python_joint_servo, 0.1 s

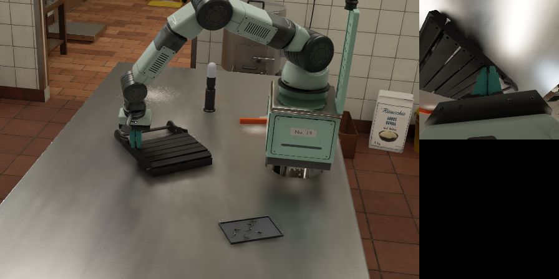R joints -33 61 -20 90 2 36 105, 507 83 63, 3 -30 -95, 99 11 0, 6. Camera 143 1740 874, 7 -90 -42, -99 -11 6
arm.servo_j([-0.583, 1.073, -0.356, 1.568, 0.030, 0.621, 1.829])
arm.gripper.move(0.006)

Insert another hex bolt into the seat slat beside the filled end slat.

arm.servo_j([-0.584, 1.076, -0.355, 1.567, 0.031, 0.618, 1.830])
arm.gripper.move(0.005)
